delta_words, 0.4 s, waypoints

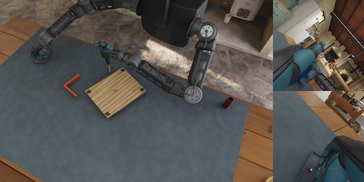R -700 1153 1023, -3 100 0, -100 -3 4, 3, tips 17 34 106, 18 60 108, 6 44 75, -10 40 66. L -192 831 870, -44 -4 90, 89 4 44, 0, tips 65 -96 79, 22 -37 73, 5 -37 74, -11 -35 72. Base. Camera 1172, 0 84 54, 100 0 0

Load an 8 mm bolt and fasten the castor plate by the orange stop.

R left 1 down 4 near 4 cw 1 close 1t500500500i500500500m500500499r500500500 L up 1 tipaway 0t500500500i500498496m500498494r500498496 B500500500
